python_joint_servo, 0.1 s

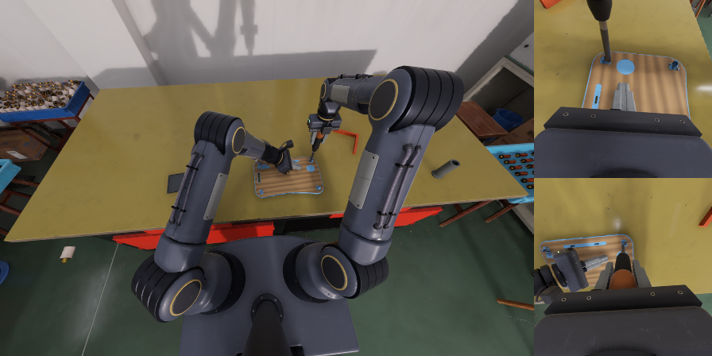R joints -13 38 -23 82 -7 61 -2, 533 -262 160, -1 0 -100, 0 -100 0, 34. L joints -32 74 -16 80 80 41 50, 497 -195 26, 0 -77 -64, -100 0 0, 0. Torso joints 480. Base. Camera 40 -7 718, 51 -4 -86, -9 -100 0
right.servo_j([-0.224, 0.658, -0.405, 1.435, -0.122, 1.065, -0.039])
right.gripper.move(0.034)
left.servo_j([-0.562, 1.285, -0.272, 1.393, 1.398, 0.724, 0.866])
left.gripper.move(0.000)
torso.move(0.480)
base.move(0.000, 0.000, 0.000)

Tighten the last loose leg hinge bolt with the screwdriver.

right.servo_j([-0.223, 0.662, -0.404, 1.429, -0.122, 1.069, -0.038])
right.gripper.move(0.024)
left.servo_j([-0.564, 1.293, -0.275, 1.391, 1.393, 0.720, 0.871])
left.gripper.move(0.001)
